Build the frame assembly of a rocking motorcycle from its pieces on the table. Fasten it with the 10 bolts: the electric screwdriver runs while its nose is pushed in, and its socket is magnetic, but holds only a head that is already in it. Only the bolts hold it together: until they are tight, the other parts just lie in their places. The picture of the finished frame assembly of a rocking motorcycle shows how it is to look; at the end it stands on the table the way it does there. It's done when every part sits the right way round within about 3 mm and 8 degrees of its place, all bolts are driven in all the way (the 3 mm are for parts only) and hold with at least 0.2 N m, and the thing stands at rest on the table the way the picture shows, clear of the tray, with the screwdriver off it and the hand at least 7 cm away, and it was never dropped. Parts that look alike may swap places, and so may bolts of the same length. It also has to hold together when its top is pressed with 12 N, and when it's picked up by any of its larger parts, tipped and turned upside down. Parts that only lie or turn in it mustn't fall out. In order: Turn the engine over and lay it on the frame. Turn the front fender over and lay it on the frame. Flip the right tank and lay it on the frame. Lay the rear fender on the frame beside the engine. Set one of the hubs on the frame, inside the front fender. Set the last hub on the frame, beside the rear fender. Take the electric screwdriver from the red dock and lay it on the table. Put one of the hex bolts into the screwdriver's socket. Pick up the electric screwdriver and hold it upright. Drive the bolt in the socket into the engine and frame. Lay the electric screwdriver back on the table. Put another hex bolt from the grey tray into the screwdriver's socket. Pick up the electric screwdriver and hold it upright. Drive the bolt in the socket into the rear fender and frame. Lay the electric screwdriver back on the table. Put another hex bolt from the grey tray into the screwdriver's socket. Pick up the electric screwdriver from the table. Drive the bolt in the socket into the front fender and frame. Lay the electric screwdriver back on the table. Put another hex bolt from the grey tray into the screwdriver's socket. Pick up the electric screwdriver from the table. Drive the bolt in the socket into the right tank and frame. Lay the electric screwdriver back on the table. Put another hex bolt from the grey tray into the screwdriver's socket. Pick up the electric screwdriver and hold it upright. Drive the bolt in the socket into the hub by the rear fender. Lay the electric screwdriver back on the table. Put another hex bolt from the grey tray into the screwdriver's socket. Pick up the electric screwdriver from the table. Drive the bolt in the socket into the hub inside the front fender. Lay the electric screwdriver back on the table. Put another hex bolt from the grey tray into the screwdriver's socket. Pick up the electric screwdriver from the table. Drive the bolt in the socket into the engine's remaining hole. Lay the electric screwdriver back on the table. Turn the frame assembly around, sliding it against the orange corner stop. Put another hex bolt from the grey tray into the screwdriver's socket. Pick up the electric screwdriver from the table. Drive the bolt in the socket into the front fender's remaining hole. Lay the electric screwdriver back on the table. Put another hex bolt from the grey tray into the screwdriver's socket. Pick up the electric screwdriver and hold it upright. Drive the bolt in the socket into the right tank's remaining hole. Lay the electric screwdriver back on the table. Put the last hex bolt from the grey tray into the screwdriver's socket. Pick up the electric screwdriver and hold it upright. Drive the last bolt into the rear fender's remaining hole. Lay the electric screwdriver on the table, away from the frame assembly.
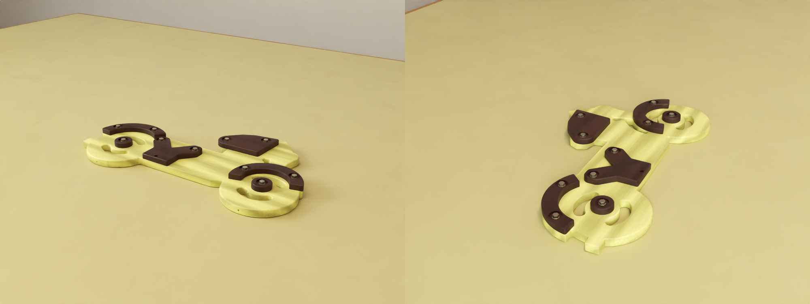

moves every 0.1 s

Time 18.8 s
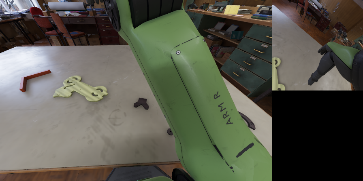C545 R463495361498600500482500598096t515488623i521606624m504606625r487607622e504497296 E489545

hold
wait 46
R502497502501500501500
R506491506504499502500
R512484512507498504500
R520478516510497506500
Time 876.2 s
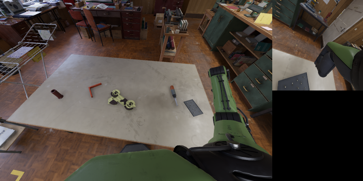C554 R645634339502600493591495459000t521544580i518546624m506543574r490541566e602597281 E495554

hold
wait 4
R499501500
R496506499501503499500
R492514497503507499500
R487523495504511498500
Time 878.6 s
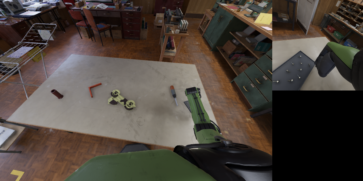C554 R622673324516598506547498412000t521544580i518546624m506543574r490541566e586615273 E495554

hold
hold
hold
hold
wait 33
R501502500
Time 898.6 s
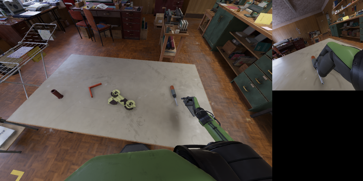C554 R597657345438551559561483578000t521544580i518546624m506543574r490541566e607606234 E495554

R489497493502495500500
R497499497501498500500
hold
R500500500
hold
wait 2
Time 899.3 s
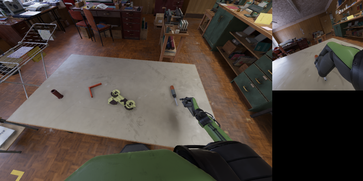C554 R594656343435550558557482580000t521544580i518546624m506543574r490541566e607605232 E495554

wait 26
Rt499501508i498510503
Rt498493528i497529505
Rt496470542i497541503
Rt495447533i499546497
Rt496452515i500533495
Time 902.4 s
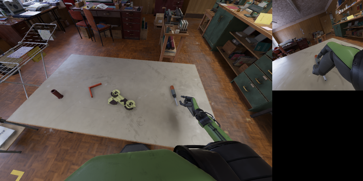C554 R594656343435550558557482580033t517517623i515585628m506543574r490541566e607605232 E495554

Rt499474501
Rt499490497
Rt500497499
hold
Rt500499500
hold
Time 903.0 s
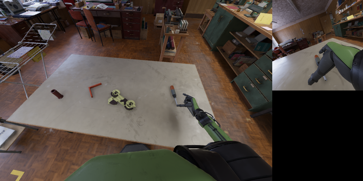C554 R594656343435550558557482580072t515488623i515605624m506543574r490541566e607605233 E495554

B500500502
R496498501 B500500512
R488496503501499500500 B500500526
R482495505502499499500 B500500531
R486497504 B500500522
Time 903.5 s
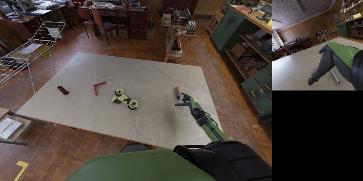C554 R589654345435549558557480580072t515488623i515605624m506543574r490541566e606607231 E495554

R500500500500500500500
R514503496499500501500
R517504495498501501500
R511503497
R504501499
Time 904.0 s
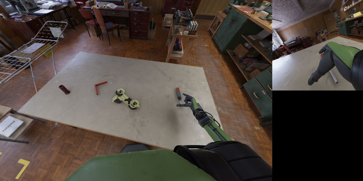C554 R594656343435550558558482580072t515488623i515605624m506543574r490541566e607605232 E495554

hold
hold
hold
hold
hold
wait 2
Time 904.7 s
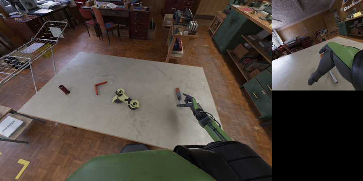C554 R594656343435550558558482580072t515488623i515605624m506543574r490541566e608605233 E495554

hold
R501500500t500504501i500496501
R506503503498503500500t500511501i500488501
R512505506496507499500i500488501
R518508509493511499500t500511499i500487494
R522510510492513499500t500510494i500487487
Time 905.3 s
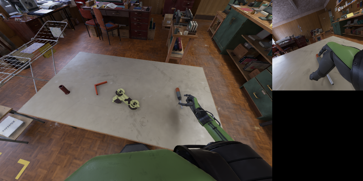C554 R600658346442555561566487574049t515502624i515587622m506543574r490541566e608605234 E495554

R524511510492515500500t500512487i501487483
R525512508491516500500t501512484i502490488
R524511506491516500500t501511488i502490495
R524511504491516500500t501513494i501490499
R523510503492516500500i501488500
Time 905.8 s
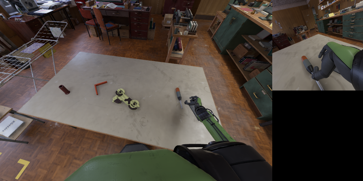C554 R613665350460564565584498554020t517522607i517569608m506543574r490541566e606607238 E495554

R522509501492516500500t501510499i501490500
R521509499492516500500i501495500
R520508497491516500500t500505500i500497500
R519507496492516500500t500502500
R518507496492516501500t500497499i501496499m500500499r500500499
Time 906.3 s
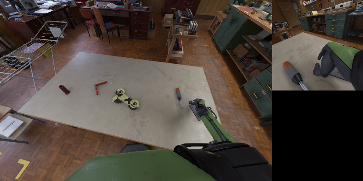C554 R624669348479574564596504527007t517530607i518561608m506543574r490541566e604609242 E495554

R516507495492517501500t500500499i501495498m500500497r500500497
R515506493492517501500t500501499i501495498m500500497
R513505491492516501500m500500497r500500497
R511504489492516501500t500502499m500500497r500500497
R510503489492516501500t500502501i499504502m500500502r500500503
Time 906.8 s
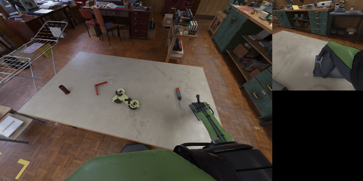C554 R632673344495582557600508497004t517531605i519556606m506543569r490541561e602611247 E495554

R509502488492516501500t500503500m500500505
R507501488492516501500
R505501487491516501500t500501500
R503500486491516501500t500500501
R502500486492516501500
